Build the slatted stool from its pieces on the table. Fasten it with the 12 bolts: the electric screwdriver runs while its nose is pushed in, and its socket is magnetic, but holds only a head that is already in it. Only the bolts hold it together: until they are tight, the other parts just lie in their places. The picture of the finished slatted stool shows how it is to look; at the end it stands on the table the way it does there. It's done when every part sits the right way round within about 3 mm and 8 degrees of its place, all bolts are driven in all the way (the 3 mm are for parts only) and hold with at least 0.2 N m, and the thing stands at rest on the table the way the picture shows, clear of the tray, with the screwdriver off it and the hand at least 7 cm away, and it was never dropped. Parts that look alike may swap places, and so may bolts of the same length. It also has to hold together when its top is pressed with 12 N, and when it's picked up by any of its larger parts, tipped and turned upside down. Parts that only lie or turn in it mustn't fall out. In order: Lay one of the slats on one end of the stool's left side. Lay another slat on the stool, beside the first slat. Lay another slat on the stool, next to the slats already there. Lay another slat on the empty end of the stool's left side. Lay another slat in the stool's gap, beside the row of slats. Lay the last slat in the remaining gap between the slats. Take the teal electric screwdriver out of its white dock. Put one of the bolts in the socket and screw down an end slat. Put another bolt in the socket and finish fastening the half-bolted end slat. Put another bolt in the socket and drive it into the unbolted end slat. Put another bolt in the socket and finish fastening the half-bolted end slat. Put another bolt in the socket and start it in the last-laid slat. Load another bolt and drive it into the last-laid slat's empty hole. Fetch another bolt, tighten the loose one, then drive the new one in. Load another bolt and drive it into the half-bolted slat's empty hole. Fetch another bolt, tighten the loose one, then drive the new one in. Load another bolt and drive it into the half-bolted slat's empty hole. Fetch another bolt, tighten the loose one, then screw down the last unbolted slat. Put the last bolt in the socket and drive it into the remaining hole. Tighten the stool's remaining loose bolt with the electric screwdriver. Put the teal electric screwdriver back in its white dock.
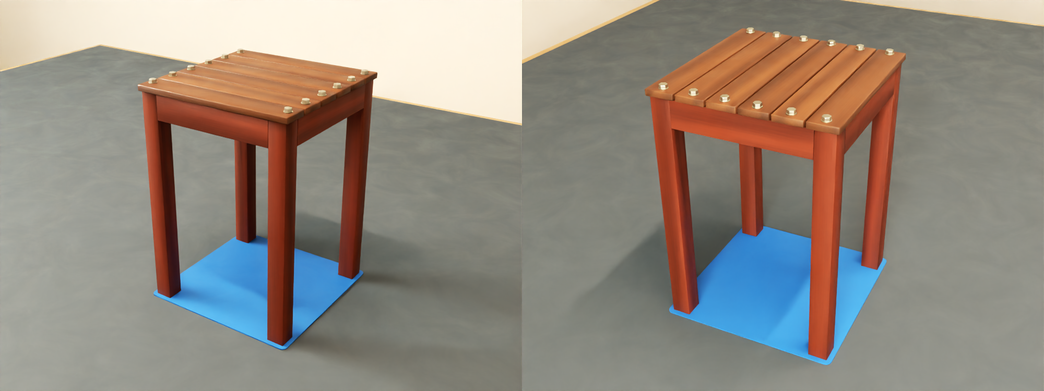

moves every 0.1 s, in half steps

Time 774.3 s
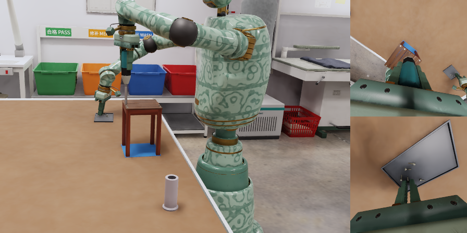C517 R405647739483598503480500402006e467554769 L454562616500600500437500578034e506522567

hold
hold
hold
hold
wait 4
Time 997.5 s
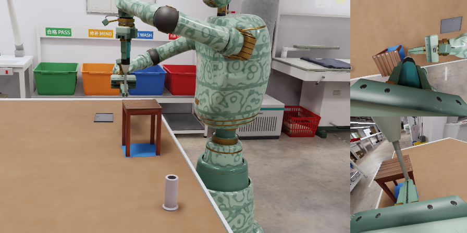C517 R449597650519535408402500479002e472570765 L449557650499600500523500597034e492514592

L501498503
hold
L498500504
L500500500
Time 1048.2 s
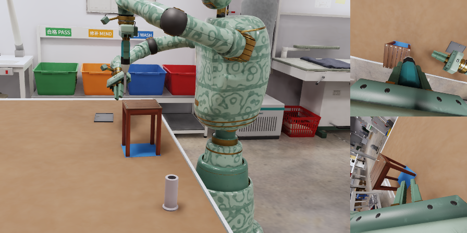C517 R439606668511558420426559533012e469555773 L451554631500600500477500597034e499515579

R464536561539562434500 L505496469
R464536561537570438500
R464534561537574442500e489454495
R466532561536574444500
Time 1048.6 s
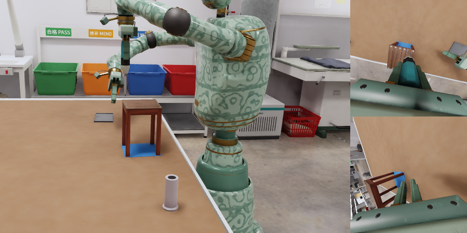C517 R431614681505574433484566573012e467547773 L451554628500600499477501597034e500515576

R466530561535576446500
R468532562533580451500
R468534562530584457500
R466534561530588463500
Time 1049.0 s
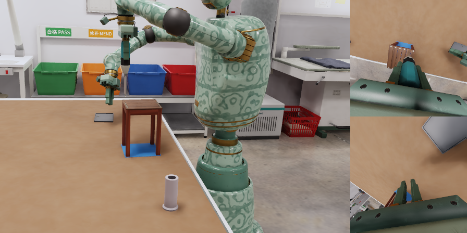C517 R424621694501587450550542576012e466540771 L451554628500600499477501597034e500515576

R466532561530590467500
R465532563529592469500
R465532563526594472500
R467530564525594478500e493502481
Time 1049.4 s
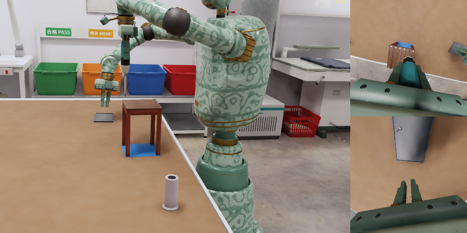C517 R416628707496595470594514531012e464537766 L451554628500600499477501597034e500515576

R469530565522596486500e498514490
R469530565521598492500e499520493
R467530564521596496500e496522489
R468532560521592498500e496532485
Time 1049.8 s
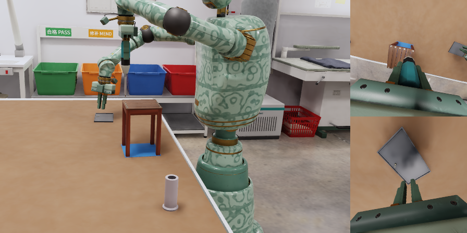C517 R409634721489599491593507465012e463541764 L452554628500600499477501597034e500515576

R473528551518582499500
R484518536513562499500
R492510523509538500500
R496504509504516502500
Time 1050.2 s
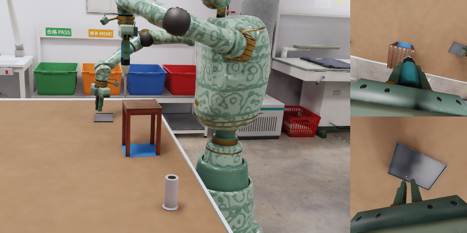C517 R405639729489599505568511427012e462545760 L451554628500600499477501597034e500515576

hold
R502498501500500500500
hold
hold
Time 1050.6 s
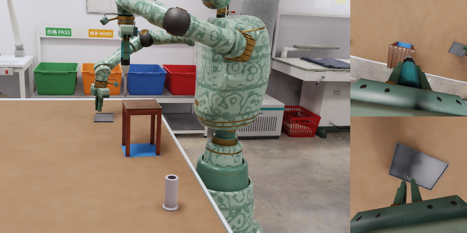C517 R405639730489599506567512426012e462545760 L451554628500600499477501597034e500515576

hold
hold
hold
hold
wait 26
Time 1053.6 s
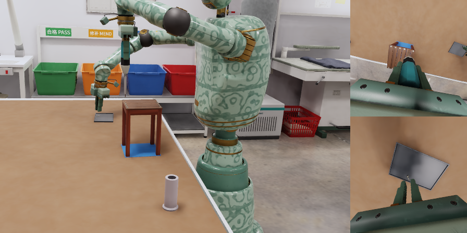C517 R405639730489599506567512426012e462545760 L451554628500600499477501597034e500515576

hold
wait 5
L502498501
L500504500
L500512500
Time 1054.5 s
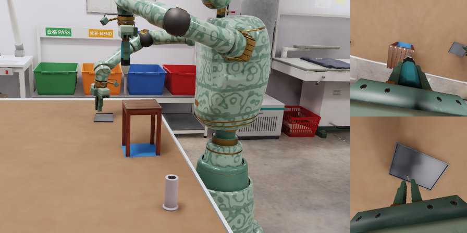C517 R405639730489599506567512426012e462545760 L451555628500600499477501597034e500515576

L498516499
L497516501
L499510502
hold
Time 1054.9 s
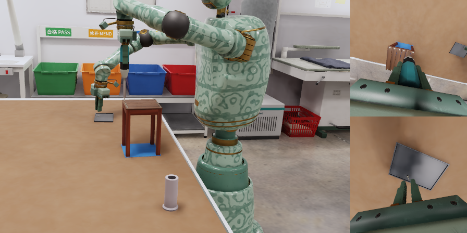C517 R405639730489599506567512426012e462545760 L451559628500600499477501597034e500517576

hold
hold
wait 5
L503500499
L501502498
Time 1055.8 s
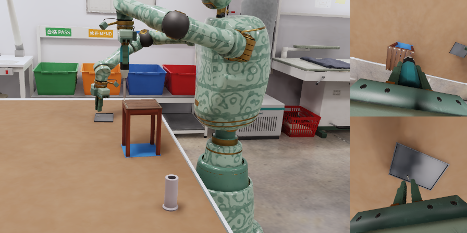C517 R405639730489599506567512426012e462545760 L451559628500600499477501597034e500517576

hold
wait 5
L502498501
hold
L502498501
